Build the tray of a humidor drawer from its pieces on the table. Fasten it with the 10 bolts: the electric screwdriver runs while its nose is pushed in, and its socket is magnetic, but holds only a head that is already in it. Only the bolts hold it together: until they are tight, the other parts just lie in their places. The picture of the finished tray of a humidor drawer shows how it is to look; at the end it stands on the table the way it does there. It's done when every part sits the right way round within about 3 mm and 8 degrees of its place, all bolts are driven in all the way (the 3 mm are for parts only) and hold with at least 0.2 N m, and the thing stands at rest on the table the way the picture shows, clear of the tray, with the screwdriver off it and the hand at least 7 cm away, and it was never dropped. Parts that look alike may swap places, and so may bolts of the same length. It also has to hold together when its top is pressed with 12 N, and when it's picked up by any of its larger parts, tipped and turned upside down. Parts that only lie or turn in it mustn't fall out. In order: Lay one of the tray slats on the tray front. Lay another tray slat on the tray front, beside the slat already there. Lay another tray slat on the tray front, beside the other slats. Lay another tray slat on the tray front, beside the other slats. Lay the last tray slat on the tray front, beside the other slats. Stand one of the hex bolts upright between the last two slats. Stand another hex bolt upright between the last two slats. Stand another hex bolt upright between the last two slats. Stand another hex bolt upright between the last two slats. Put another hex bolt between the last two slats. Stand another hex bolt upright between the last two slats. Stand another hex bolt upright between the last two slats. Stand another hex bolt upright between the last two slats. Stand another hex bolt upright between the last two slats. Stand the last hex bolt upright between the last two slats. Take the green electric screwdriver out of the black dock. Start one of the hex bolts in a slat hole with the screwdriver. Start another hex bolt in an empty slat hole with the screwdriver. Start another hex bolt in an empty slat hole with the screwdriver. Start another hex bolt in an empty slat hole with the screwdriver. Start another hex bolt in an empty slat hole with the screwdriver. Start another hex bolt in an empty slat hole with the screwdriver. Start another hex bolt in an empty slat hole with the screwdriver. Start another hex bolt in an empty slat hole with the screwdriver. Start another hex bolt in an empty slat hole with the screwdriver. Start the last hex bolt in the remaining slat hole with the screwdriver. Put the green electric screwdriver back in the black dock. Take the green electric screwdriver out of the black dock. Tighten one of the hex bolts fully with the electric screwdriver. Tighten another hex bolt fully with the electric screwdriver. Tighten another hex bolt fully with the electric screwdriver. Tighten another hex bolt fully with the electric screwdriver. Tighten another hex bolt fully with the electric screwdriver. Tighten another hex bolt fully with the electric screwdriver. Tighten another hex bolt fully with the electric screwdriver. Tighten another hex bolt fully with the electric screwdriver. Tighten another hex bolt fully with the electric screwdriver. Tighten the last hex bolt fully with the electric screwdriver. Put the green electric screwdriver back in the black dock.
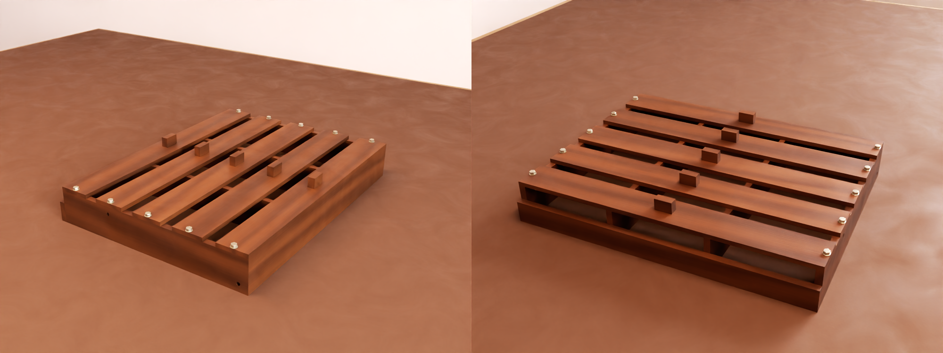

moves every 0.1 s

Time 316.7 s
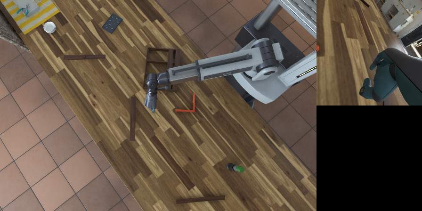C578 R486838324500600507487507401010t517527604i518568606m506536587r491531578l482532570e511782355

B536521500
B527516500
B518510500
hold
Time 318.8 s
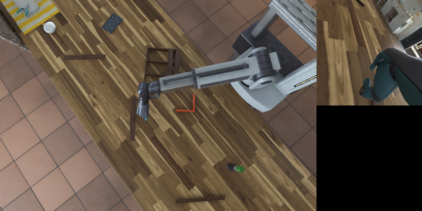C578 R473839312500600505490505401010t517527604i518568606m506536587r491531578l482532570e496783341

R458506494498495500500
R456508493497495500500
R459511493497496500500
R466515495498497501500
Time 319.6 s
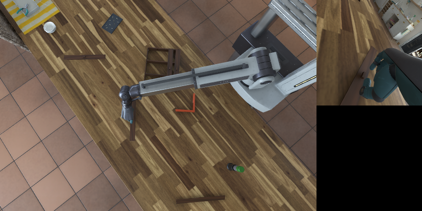C578 R449848308500600500499500400010t517527604i518568606m506536587r491531578l482532570e469793339

hold
hold
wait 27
R500501499
R500504498
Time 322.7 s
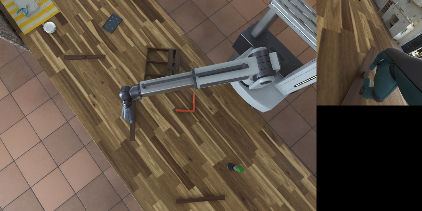C578 R449849308499600500499500400010t517527604i518568606m506536587r491531578l482532570e470793339

R500508496500499500500
R500512495
R500514495
R499513497
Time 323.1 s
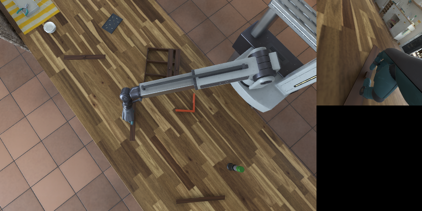C578 R449853306500600500500500400010t517527604i518568606m506536587r491531578l482532570e469797337

R499510499
R500506500
hold
hold
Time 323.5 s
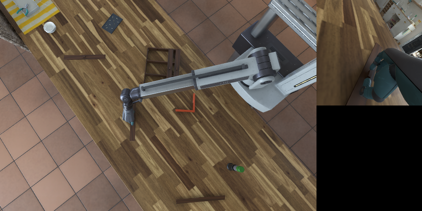C578 R449856306499600500500500400010t517527604i518568606m506536587r491531578l482532570e469800337

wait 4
R499501499
hold
R500502500
hold
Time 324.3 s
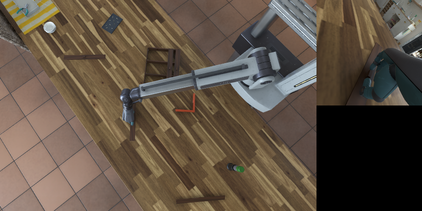C578 R449857306499600500500500400010t517527604i518568606m506536587r491531578l482532570e469800337

R500501500t500501500i500499500
Rt500504500i500495499
Rt500505500
Ri500495499
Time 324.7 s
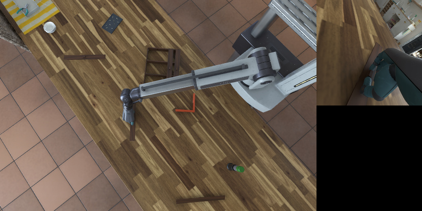C578 R449857306499600500500500400004t517531604i518564605m506536587r491531578l482532570e469800337

Ri501495499
Rt500501500i500501500
Rt500498500i500499500
R500501500t500500499i500497499m500500498r500500498l501500499
Rt501502498i501495498m500498496r500499496l501499496
Rm500498496r500499496l502499496
R499501500t500505499i501495498m500498496r500499496l502499496
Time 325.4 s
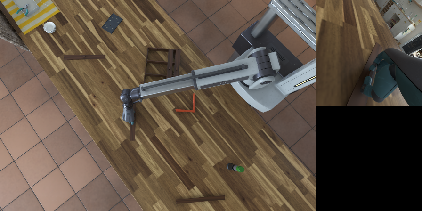C578 R449857306499600500500500400001t518532603i519561604m506535583r491531575l483531567e469800337

Rm500498496r500499496l501499496
Rm500499496r500499496l501499496
Rt500504498m500499496r500499496l501499496
R500502499m500499496r500499496l501500496
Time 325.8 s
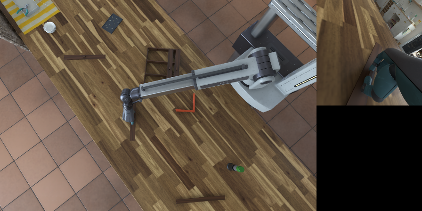C578 R449857306499600500500500400000t518533604i519561604m507533579r492529571l484530562e469800337

Rm500499496r500499496
Rm500499496r500499496l500500498
Rm500499496r500500496l500500498
Rm500500497r500500496
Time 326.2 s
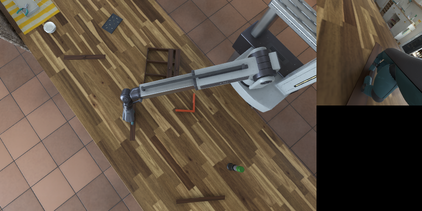C578 R449857306499600500500500400000t518533604i519561604m507532573r492528567l484530558e469801337

Rm500500497l500501499
Rm500501498r500500497
R500500499m500501498
R499495499
R499490499
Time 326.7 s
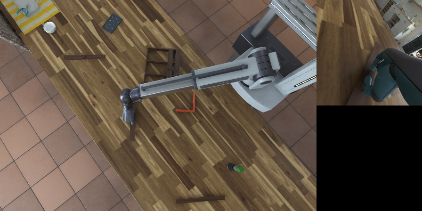C578 R449856306499600500500500400000t518533604i519562604m507533570r492528565l484531556e469800337

R500489499
R500491499
hold
R500498500
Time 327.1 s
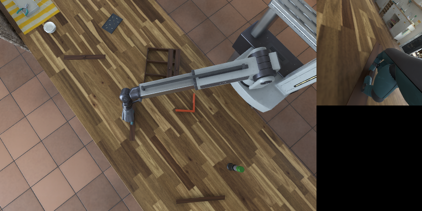C578 R449853306499600500500500400000t518533604i519562604m507533570r492528565l484531556e469797337

hold
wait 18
R500498500
R500492500
R502487504
